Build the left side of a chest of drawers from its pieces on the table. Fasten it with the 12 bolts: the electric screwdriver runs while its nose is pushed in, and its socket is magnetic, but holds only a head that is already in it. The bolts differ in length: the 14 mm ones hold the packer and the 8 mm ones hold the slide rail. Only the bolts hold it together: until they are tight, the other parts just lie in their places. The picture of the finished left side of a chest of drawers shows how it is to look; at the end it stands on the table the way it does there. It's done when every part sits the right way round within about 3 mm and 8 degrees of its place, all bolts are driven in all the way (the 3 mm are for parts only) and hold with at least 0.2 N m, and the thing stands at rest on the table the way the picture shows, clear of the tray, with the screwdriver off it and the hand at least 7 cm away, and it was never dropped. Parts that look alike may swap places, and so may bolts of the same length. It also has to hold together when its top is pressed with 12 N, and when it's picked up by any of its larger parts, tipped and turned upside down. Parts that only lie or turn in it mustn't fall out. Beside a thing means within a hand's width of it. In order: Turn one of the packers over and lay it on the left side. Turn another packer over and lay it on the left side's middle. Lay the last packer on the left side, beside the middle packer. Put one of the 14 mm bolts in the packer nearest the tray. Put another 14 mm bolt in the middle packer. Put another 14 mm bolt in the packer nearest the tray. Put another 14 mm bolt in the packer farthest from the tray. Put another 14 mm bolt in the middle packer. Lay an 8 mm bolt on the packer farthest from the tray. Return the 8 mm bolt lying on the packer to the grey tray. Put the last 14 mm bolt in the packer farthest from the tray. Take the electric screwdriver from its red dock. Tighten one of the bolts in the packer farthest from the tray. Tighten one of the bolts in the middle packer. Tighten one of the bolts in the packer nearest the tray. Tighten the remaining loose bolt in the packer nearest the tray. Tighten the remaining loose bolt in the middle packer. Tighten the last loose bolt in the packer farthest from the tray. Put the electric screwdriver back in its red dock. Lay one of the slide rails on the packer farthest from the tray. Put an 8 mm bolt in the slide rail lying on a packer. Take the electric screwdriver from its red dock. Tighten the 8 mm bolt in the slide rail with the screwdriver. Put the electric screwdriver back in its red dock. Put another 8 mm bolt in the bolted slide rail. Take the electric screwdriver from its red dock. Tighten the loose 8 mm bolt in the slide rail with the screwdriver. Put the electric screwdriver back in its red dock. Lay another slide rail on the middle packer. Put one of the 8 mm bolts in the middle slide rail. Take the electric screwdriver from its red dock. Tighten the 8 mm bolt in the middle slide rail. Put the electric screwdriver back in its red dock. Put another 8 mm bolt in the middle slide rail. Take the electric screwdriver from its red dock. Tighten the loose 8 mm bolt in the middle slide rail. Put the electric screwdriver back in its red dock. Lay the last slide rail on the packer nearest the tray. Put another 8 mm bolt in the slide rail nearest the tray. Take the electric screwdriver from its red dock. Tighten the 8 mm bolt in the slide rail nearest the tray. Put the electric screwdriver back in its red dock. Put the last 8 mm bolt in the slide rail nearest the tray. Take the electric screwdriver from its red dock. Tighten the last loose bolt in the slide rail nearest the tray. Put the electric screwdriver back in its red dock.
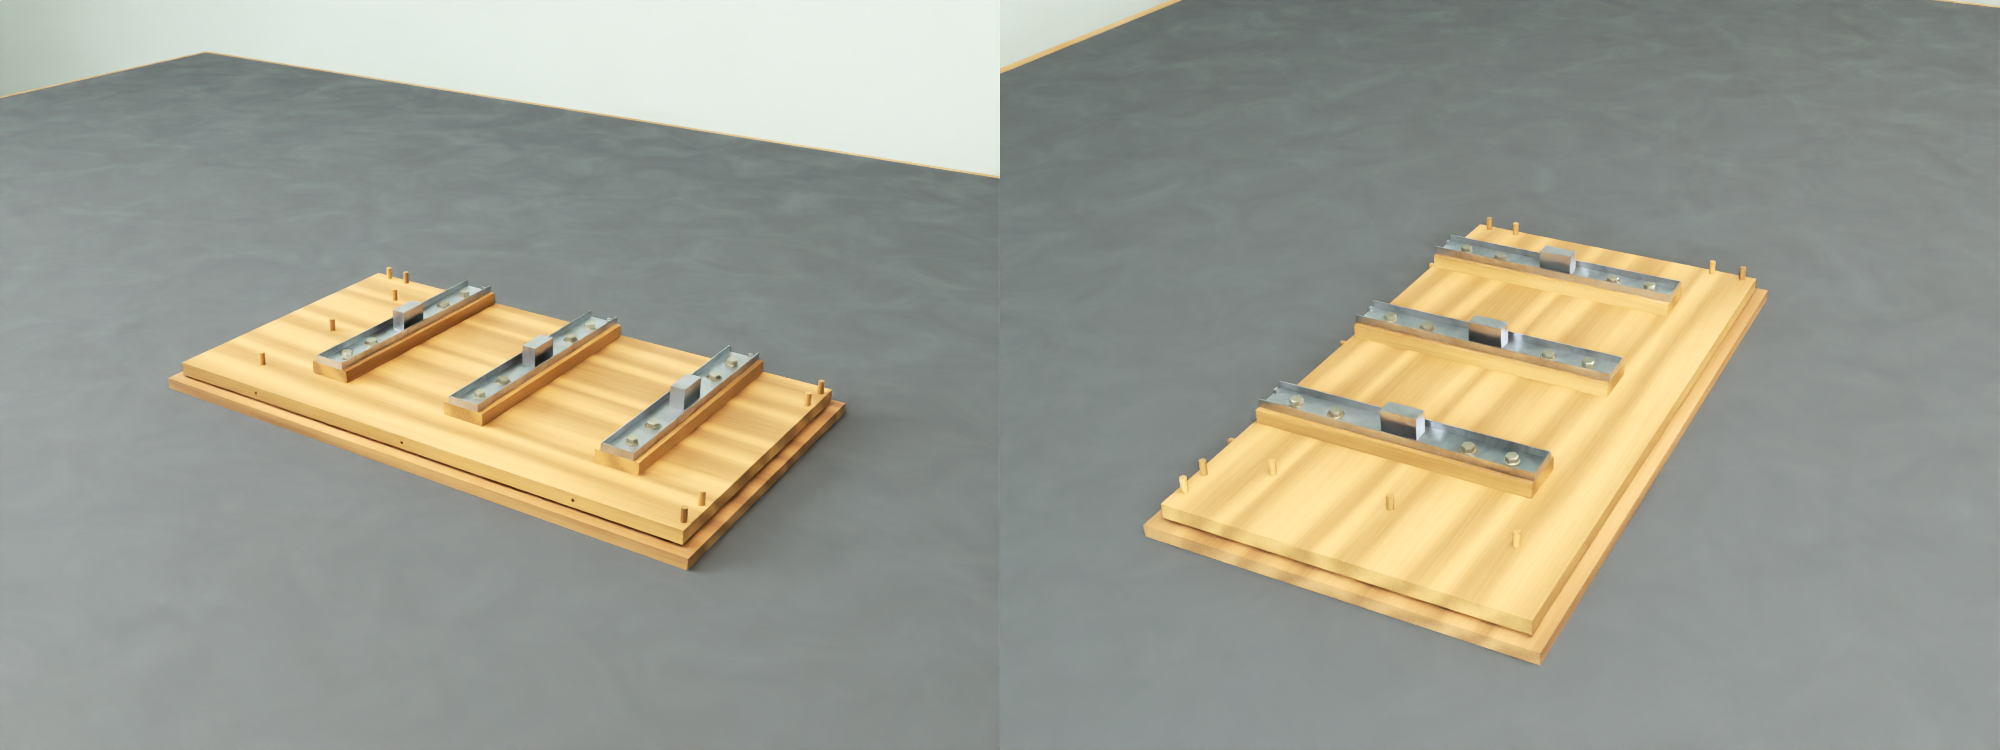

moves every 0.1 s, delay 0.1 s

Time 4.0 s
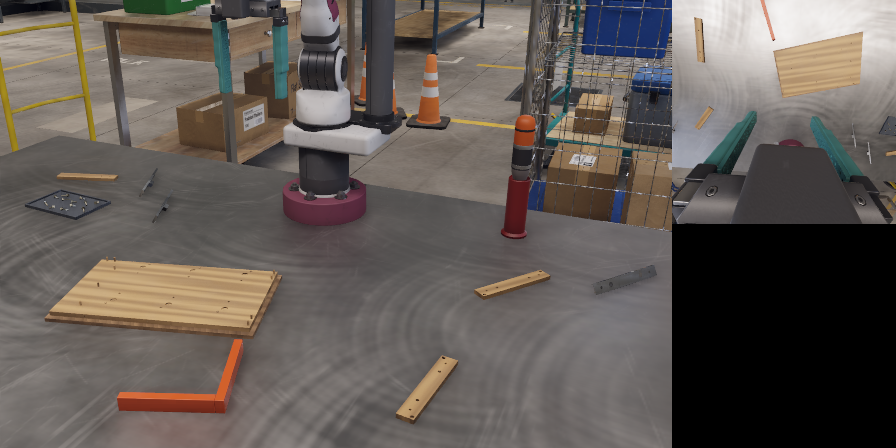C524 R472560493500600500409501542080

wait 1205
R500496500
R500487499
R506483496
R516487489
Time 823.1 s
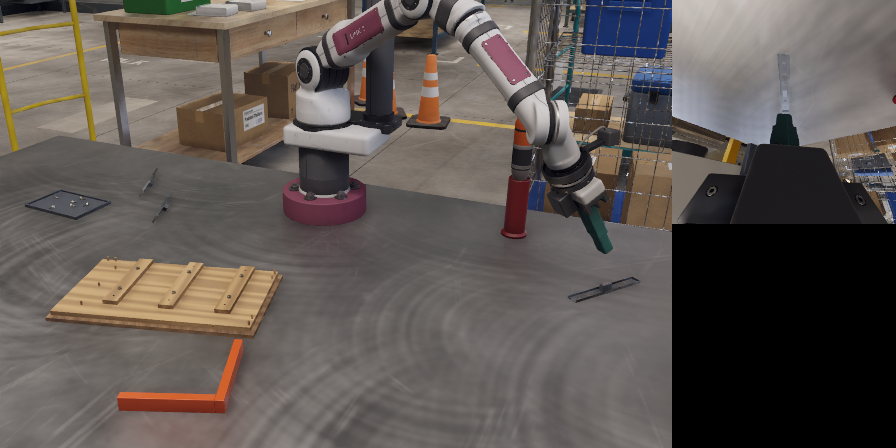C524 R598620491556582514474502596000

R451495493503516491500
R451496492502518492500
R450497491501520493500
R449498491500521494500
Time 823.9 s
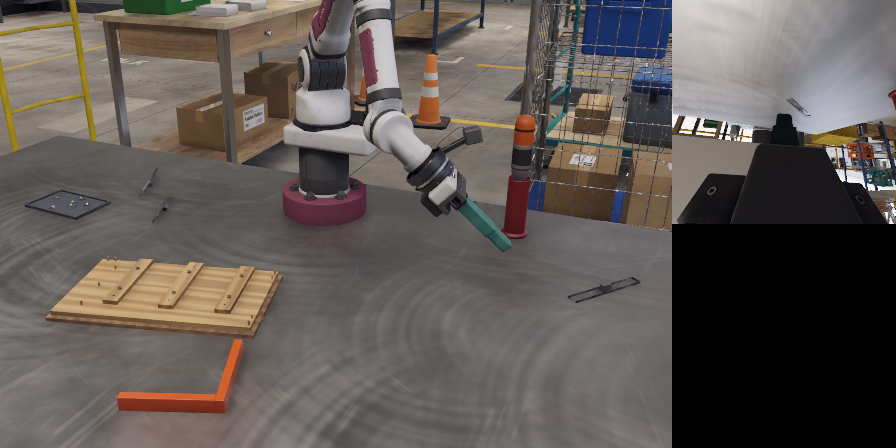C524 R575618487569572496504501600000

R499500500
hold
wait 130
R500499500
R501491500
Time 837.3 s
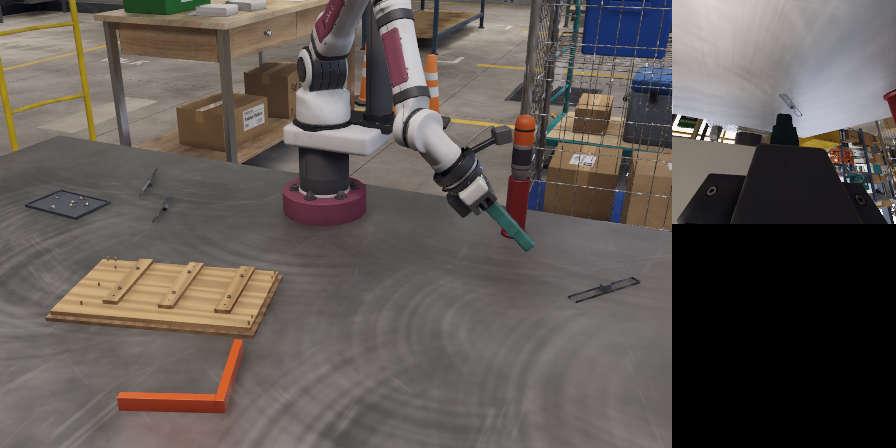C524 R574618487569572496504501600000

R503483500500499500524
R517484502498496505500
R532491504496492512500
R537501507495489517500
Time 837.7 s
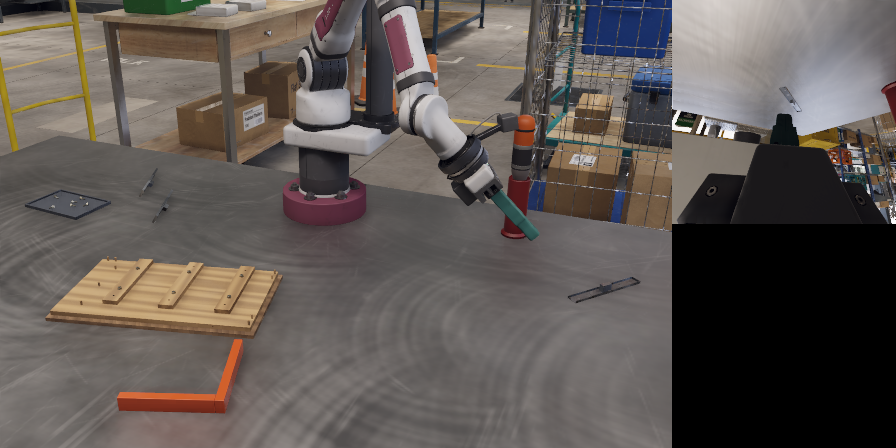C524 R579612488565576498500503600004

R536509507495486519500
R536514507495484520500
R535517506496484521500
R533520505497485520500
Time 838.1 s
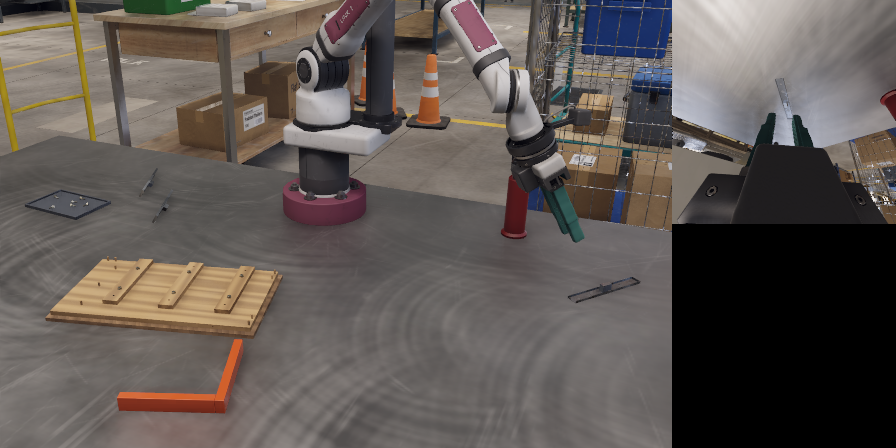C524 R595617491540592503476507597024

R530523504497486518500
R524525503498488513500
R517525502500492509500
R510522501500496504500
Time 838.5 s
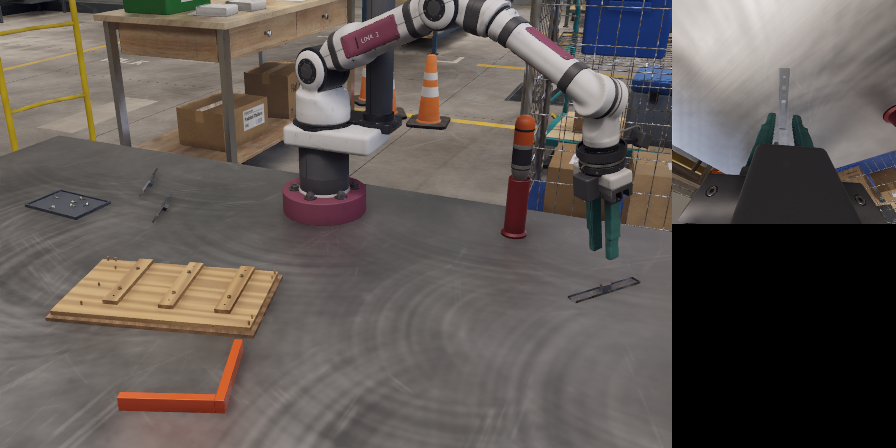C524 R608627493514599506456500590024

R504518501
R501513500
R501508500500500500500
R500504500
